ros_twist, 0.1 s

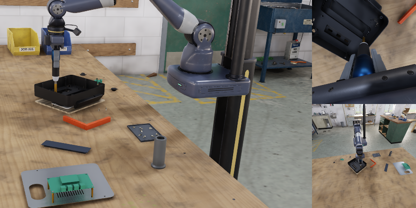R 692 -36 190, 2 0 -100, 5 100 0, 34. Base. Camera 1020 1720 664, -39 -86 -33, -92 39 8

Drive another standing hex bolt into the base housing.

twist: {linear: {x: -0.006, y: 0.001, z: -0.004}, angular: {x: 0.00, y: 0.00, z: 0.00}}
gripper: {position: 0.000}
cmd_vel: {linear: {x: 0.000, y: 0.000}, angular: {z: 0.00}}
